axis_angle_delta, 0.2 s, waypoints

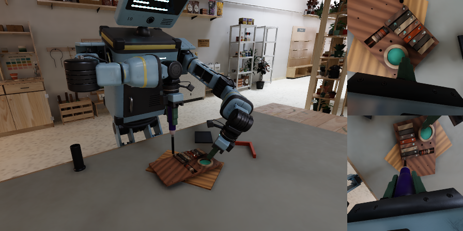R 376 -36 198, 0 0 -100, 100 -5 0, 34. L 490 75 44, -46 -27 -85, -50 86 0, 0. Base. Camera 1022 -445 472, -80 51 -31, 55 83 -3

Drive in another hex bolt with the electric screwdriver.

right position: -0.1 0.0 0.1; rotation: -0.08 0.94 -0.34 0.1; gripper: 2.0
left position: -0.1 0.1 -0.8; rotation: 0.96 -0.22 0.15 0.4; gripper: 0.0
base: 0.0 0.0 0.0
